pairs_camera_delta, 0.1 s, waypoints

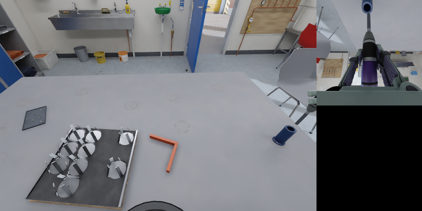R 541 -29 459, -5 5 100, -100 5 -6, 32. Base. Camera 545, 0 -74 -67

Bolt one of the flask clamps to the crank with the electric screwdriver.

position x=+0 y=+0 z=-1 rotation rx=+0.1 ry=+0.2 rz=-0.2 grip=-12 | base forward=-8 left=+26 turn_left=-0.7
